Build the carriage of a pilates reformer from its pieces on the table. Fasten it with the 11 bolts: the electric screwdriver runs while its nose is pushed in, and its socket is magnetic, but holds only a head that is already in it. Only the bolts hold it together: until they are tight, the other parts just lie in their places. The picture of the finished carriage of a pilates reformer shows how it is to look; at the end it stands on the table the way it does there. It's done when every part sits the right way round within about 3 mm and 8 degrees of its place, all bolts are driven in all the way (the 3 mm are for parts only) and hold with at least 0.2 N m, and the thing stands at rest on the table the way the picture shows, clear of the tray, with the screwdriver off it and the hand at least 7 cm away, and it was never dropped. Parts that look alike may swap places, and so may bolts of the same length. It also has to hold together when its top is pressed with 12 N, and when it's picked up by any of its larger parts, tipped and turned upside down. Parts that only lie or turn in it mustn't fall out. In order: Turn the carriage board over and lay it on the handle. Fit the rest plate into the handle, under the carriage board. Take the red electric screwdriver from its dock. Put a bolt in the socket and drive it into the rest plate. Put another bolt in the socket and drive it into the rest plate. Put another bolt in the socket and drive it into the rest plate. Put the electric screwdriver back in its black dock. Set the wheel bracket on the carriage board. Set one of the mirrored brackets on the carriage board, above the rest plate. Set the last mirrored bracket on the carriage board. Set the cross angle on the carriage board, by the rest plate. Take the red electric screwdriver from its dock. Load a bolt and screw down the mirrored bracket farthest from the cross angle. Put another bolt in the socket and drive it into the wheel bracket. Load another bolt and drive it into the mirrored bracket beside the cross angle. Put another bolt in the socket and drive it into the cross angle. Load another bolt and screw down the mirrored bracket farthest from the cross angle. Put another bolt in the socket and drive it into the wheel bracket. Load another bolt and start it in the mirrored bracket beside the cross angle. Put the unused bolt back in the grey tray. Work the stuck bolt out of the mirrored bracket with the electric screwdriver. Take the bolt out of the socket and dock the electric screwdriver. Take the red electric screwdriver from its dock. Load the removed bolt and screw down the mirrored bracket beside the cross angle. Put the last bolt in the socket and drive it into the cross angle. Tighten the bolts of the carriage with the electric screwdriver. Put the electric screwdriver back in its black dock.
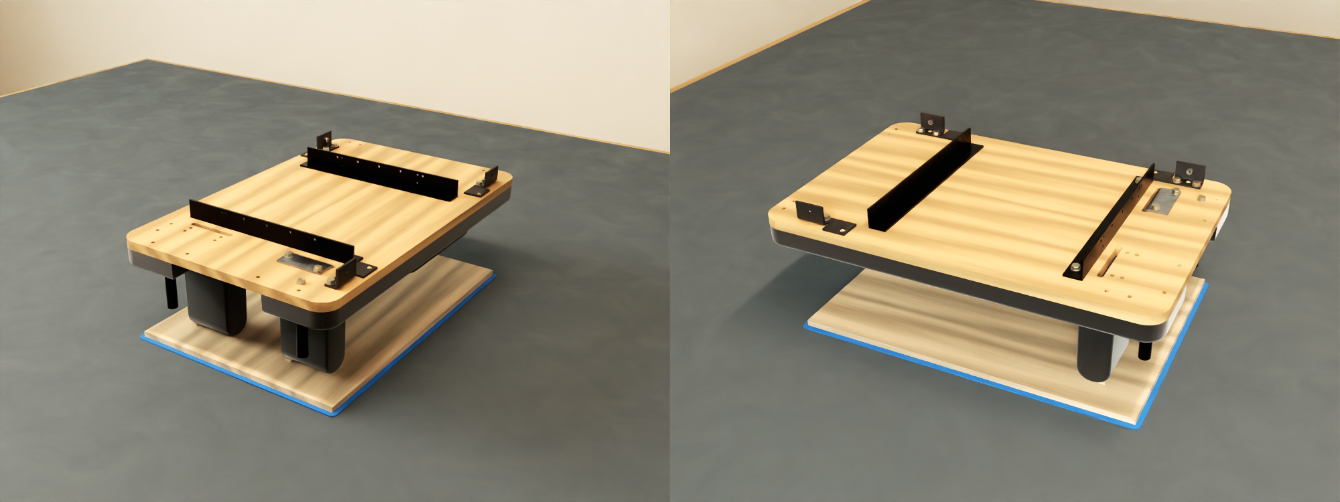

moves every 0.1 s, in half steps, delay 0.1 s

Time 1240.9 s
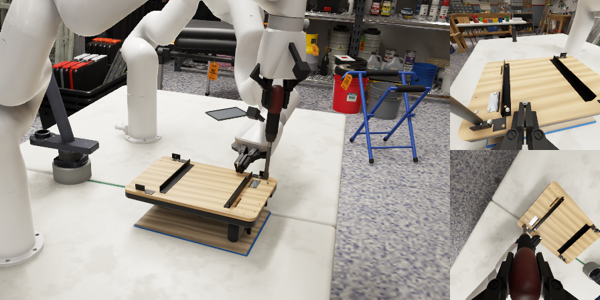C524 R530580501496600496407495464034e437524460 L515624507454541421414500550002e491535620

hold
hold
hold
hold
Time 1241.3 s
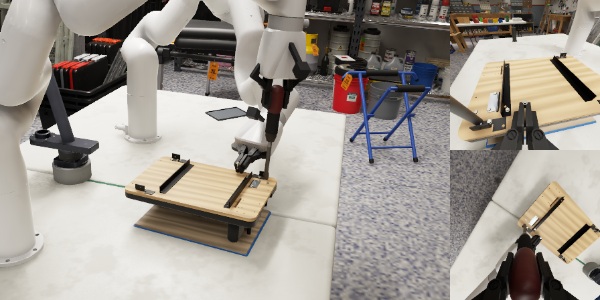C524 R530580501496600496407495464034e437524460 L515624507454541421414500550002e491535620

hold
hold
hold
hold
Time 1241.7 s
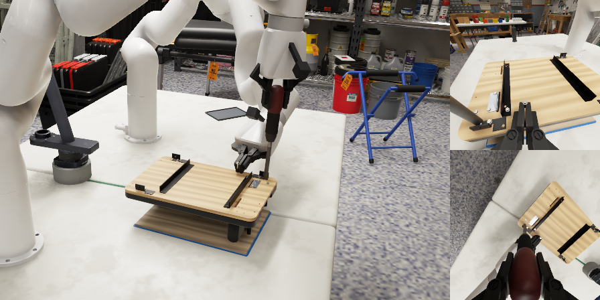C524 R530580501496600496407495464033e437524460 L515624507454541421414500550002e491535620

hold
hold
hold
hold
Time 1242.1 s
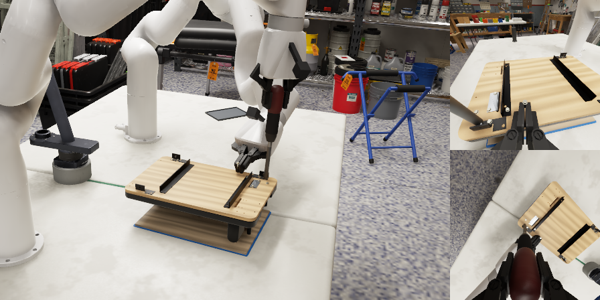C524 R530580501496600496407495464034e437524460 L515624507454541421414500550002e491535620

hold
hold
hold
hold
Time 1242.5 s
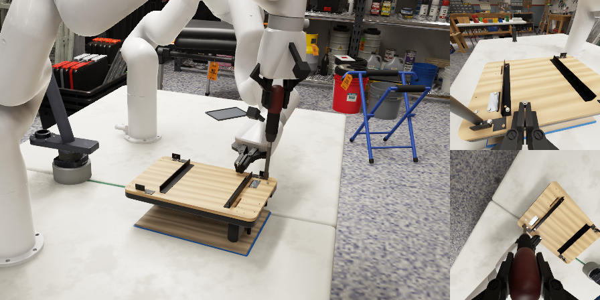C524 R530580501496600496407495464034e437524460 L515624507454541421414500550002e491535620

hold
hold
hold
hold
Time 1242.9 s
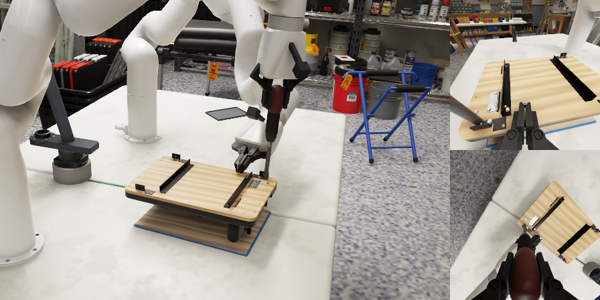C524 R530580501496600496407495464034e437524460 L515624507454541421414500550002e491535620

hold
hold
hold
hold
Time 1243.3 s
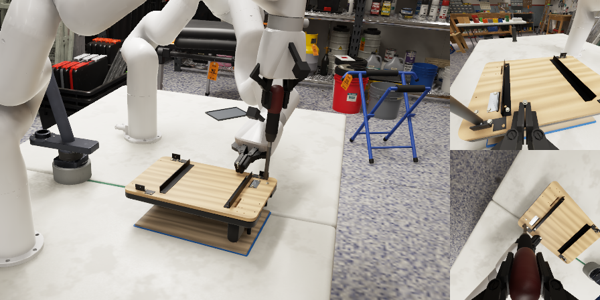C524 R530580502496600496407495464034e437524460 L515624507454541421414500550002e491535620

hold
hold
hold
hold
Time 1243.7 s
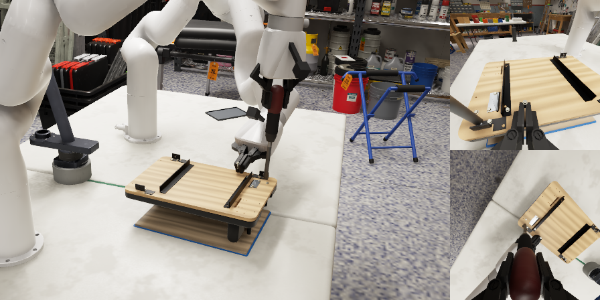C524 R530580502496600496407495464034e437524460 L515624507454541421414500550002e491535620

hold
hold
hold
hold
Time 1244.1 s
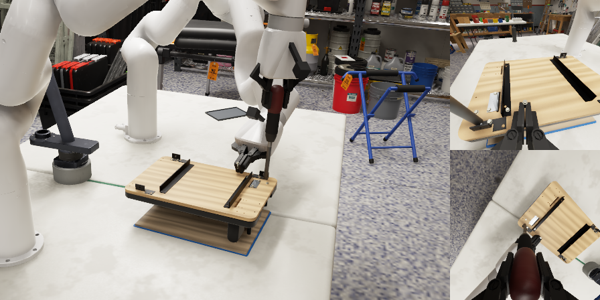C524 R530580502496600496407495464034e437524460 L515624507454541421414500550002e491535620

hold
hold
hold
hold
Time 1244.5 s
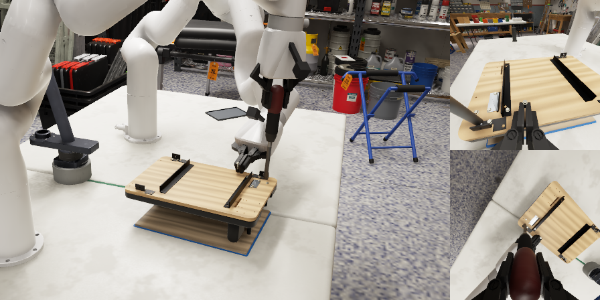C524 R530580502496600496407495464034e437524460 L515624507454541421414500550002e491535620

hold
hold
hold
hold
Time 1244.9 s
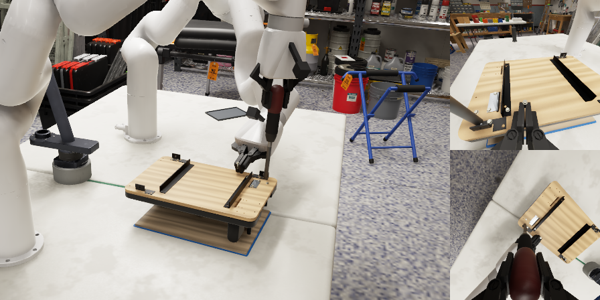C524 R530580502496600496407495464034e437524460 L515624507454541421414500550002e491535620

hold
hold
hold
hold
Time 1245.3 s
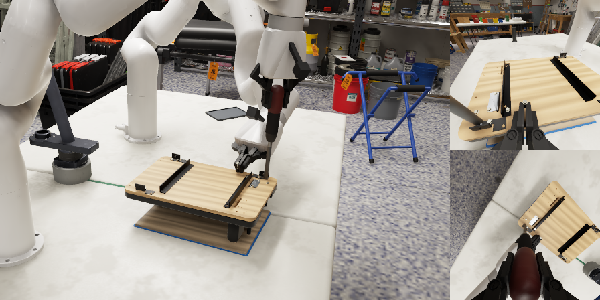C524 R530580502496600496407495464034e437524460 L515624507454541421414500550002e491535620

hold
hold
hold
hold
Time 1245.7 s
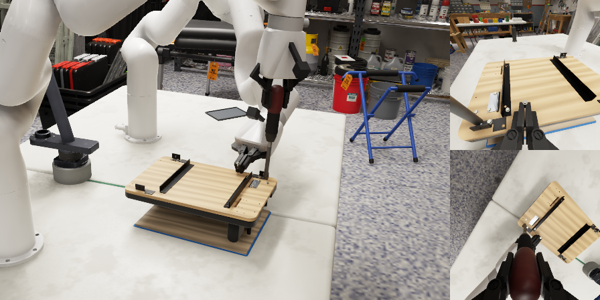C524 R530580502496600496407495464034e437524460 L515624507454541421414500550002e491535620

hold
R499502502
R499500502
hold
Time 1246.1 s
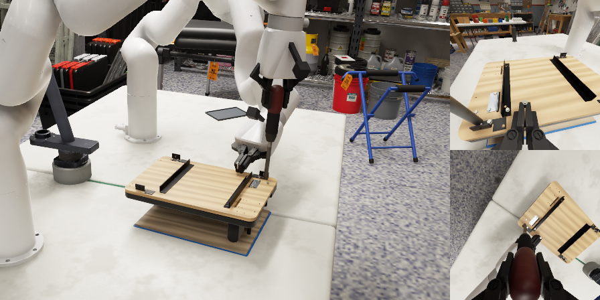C524 R530580502496600496407495464034e437524460 L515624507454541421414500550002e491535620

hold
hold
hold
hold
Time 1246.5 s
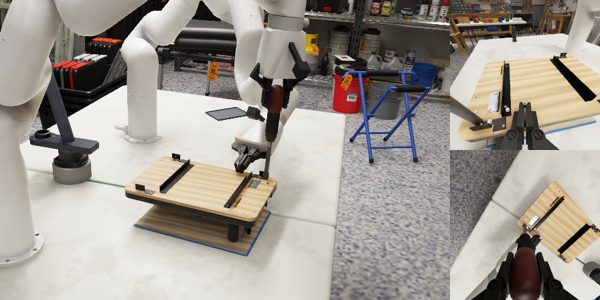C524 R530580502496600496407495464034e437524460 L515624507454541421414500550002e491535620

hold
hold
hold
hold
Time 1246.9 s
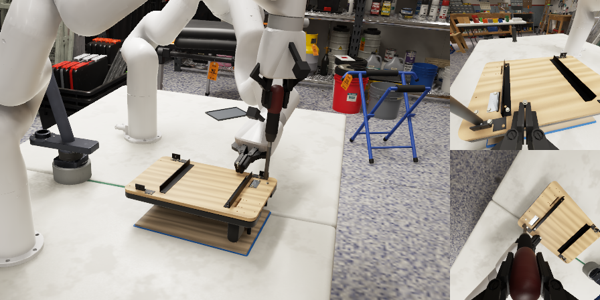C524 R530580502496600496407495464034e437524460 L515624507454541421414500550002e491535620

hold
hold
hold
hold
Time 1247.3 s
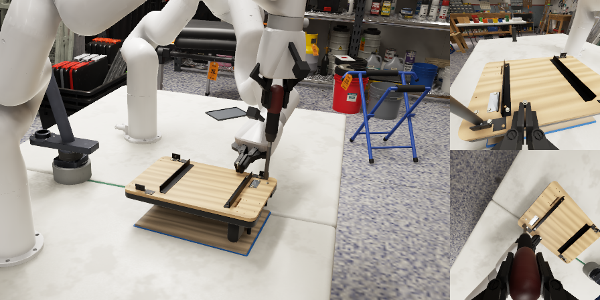C524 R530580502496600496407495464034e437524460 L515624507454541421414500550002e491535620

R498500496502500497500
R493500492503500495500 L497508501
R490500490504500493500 Le501500494
R487500490502500492500 L497510501
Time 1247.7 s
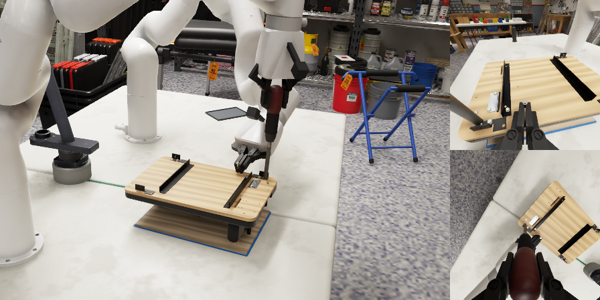C524 R529580501499600498407499464034e433522459 L515624507454540421414500550002e491535620

R488500493501500494500
hold
hold
hold
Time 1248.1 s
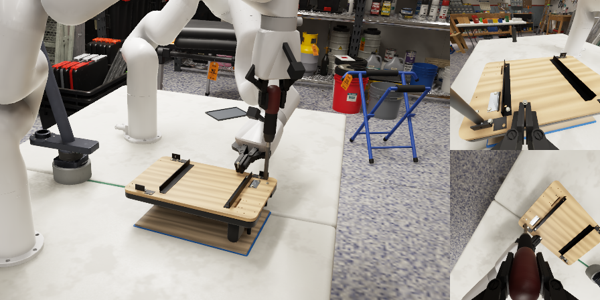C524 R529580500501600499407500464034e431521458 L515624507454540421414500551002e491534620

hold
hold
hold
hold
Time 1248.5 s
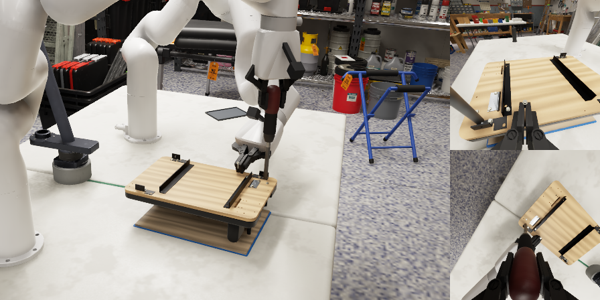C524 R529580501501600499407500464034e431521458 L515624507454540421414500551002e491534620

hold
hold
hold
hold
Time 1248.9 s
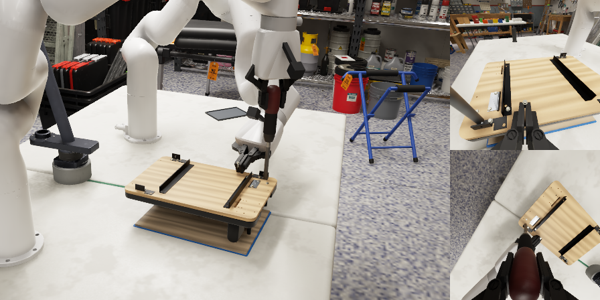C524 R529580500501600499407500464034e431521458 L515624507454540421414500550002e491535620

hold
hold
R496500495
hold
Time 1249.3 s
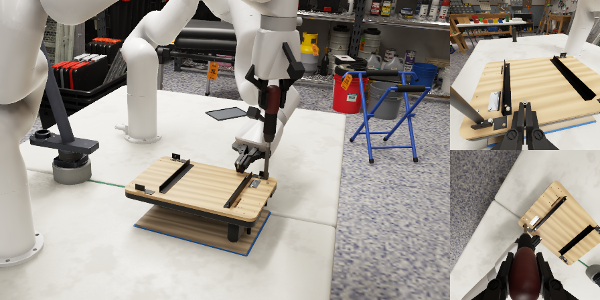C524 R529580500501600499407500464034e431521458 L515624507454540421414500550002e491535620

hold
hold
hold
hold
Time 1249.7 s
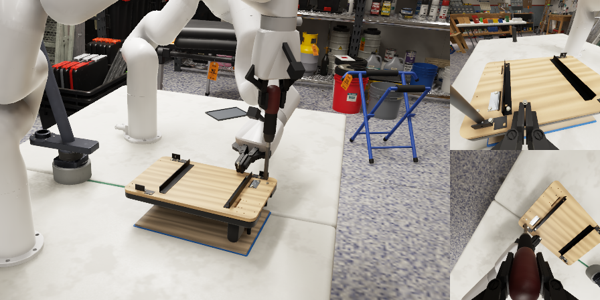C524 R528580500501600499407500464034e431521458 L515624507454540421414500550002e491535620

hold
hold
hold
hold
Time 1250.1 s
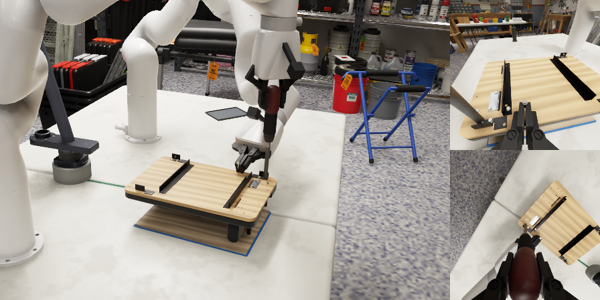C524 R528580500501600499407500464034e431521458 L515624507454541421414500550002e491534620

hold
hold
R494500494501500498500
R492500493502500497500 L495512497
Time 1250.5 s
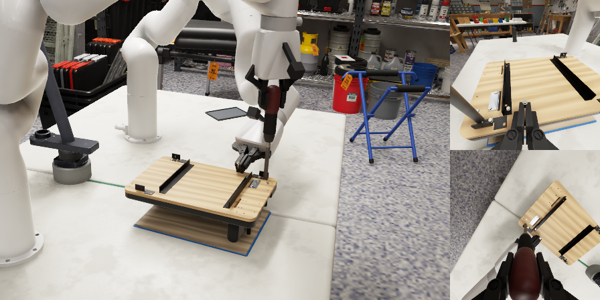C524 R528580500501600499407501464034e430520458 L515624507454541421414500550002e491534620

R488500493501500494500
R485502494502500492500 L495514497
R486502492
hold
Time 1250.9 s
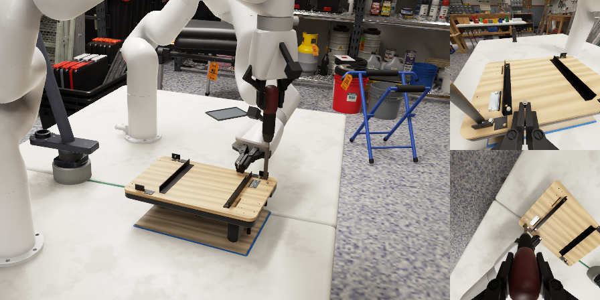C524 R527580500503600500407503464034e428519457 L515624507454540421414500551002e491535620

hold
R491502495500502496500
hold
hold
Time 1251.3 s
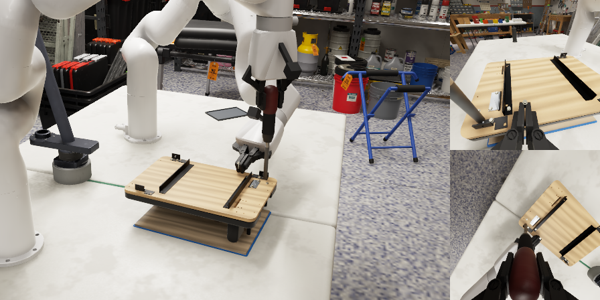C524 R527580500504600500407503464034e427519457 L515624507454540421414500550002e491535620

hold
hold
R491502495502500497500
L493516501
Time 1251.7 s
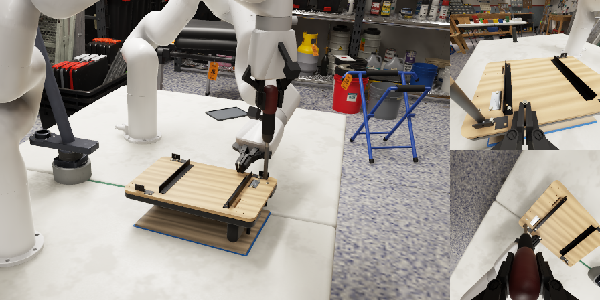C524 R527580500504600500407503464034e427519457 L515624507454540421414500550002e491535620

hold
R490504494503500495500 L493518501
R485504494502500492500
R483504493503500490500 L493520501
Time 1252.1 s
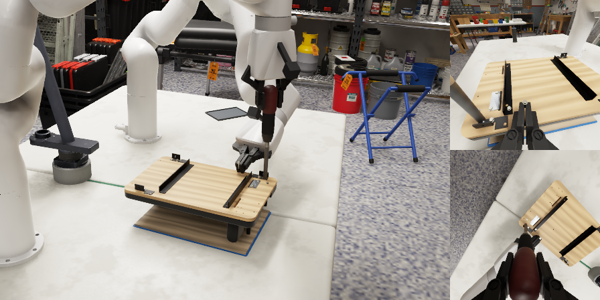C524 R527580499505600500407505464034e426518457 L515624507454540421414500551002e491535620

R482506495
hold
hold
hold
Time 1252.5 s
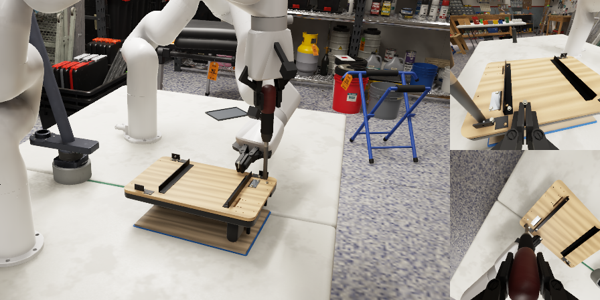C524 R526580499507600501407507464035e423517457 L515624507454540421414501551002e492535620

hold
hold
hold
hold
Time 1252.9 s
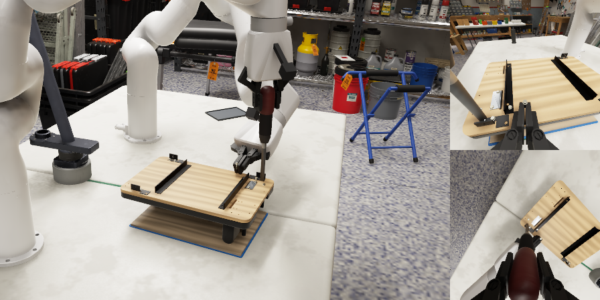C524 R525580499506600500407506464035e423517457 L514624506453539421414500551002e492535620

hold
R491502500504500493500
R488502498505500491500
R486502497503500490500 L500520504
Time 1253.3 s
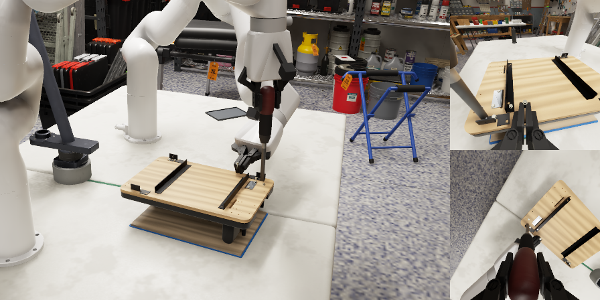C524 R525580498508600501407507465035e422516457 L515624506453539421414500551002e492535620

R485502498503498490500
R485502498
hold
hold
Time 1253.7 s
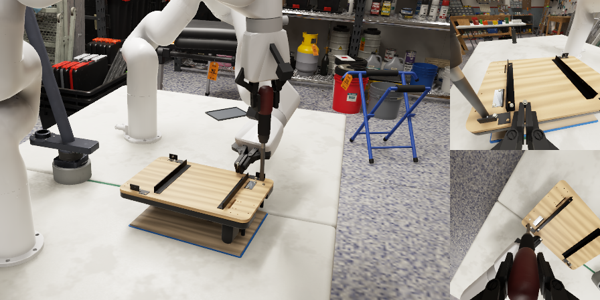C524 R524580498510599502407510464036e420515457 L515624506453539421414500551002e492535620

hold
R491504500503500495500
R490502501
hold
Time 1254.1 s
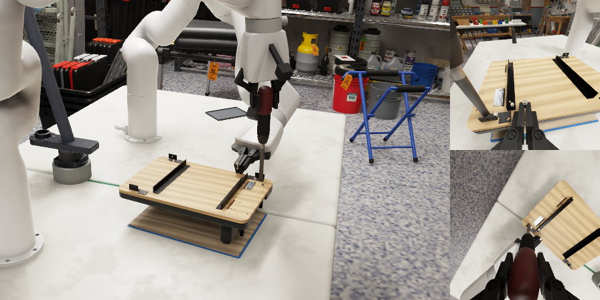C524 R524581498510600502407510465036e420515456 L515624506453539421414500551002e492535619

hold
hold
hold
hold
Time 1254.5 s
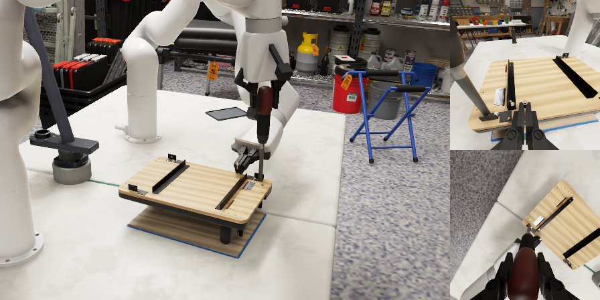C524 R524581498510600502407510465036e420515456 L515624506453539421414500551002e492535620

hold
hold
hold
hold
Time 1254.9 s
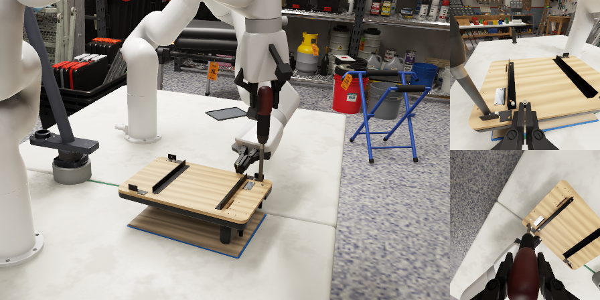C524 R524581498510600502407510465036e420515456 L515624506453539421414500551002e492535620

hold
hold
hold
hold
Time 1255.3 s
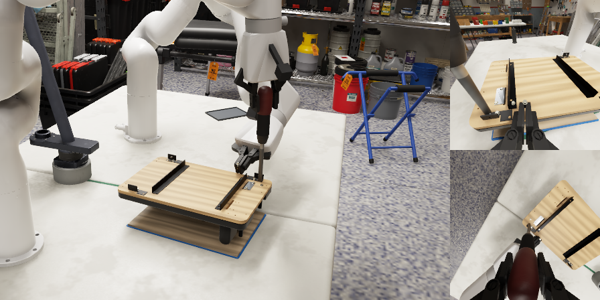C524 R524581498510600502407510465036e420515456 L515624506453539421414500551002e492535620

hold
hold
hold
hold
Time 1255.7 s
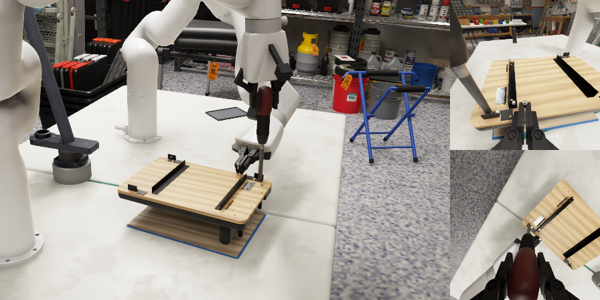C524 R524581498510600502407510465036e419515456 L515624506454539421414500551002e492535620

hold
hold
hold
hold
